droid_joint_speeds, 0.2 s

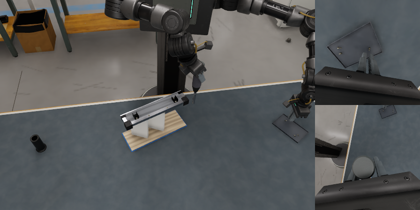R joints 112 -5 -98 67 -65 43 48, 513 122 350, -22 40 -89, 80 59 7, 37. L joints 94 68 -128 77 -57 8 -164, 439 625 35, 0 0 -100, -100 -9 0, 8. Torso joints 723. Base. Camera 1267 31 1099, -62 -6 -78, -10 99 1

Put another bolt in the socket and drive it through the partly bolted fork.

[-0.14, -0.34, 0.13, -0.05, 0.07, -0.01, 0.10, 0.75, 0.00, -0.01, 0.00, -0.01, 0.00, 0.00, 0.00, 0.92, 0.000, 0.000, 0.000, 0.00]
